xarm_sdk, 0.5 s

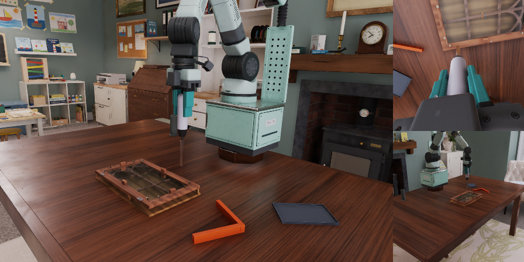R 410 69 251, 0 0 -100, 0 -100 0, 31. Camera 949 650 395, -70 -67 -25, -70 71 3
arm.set_servo_cartesian([410.4, 69.3, 251.3, 179.9, 0.3, -0.1])
arm.set_gripper_position(281)

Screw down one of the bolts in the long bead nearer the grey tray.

arm.set_servo_cartesian([413.2, 97.6, 220.0, 180.1, 0.1, -0.1])
arm.set_gripper_position(0)
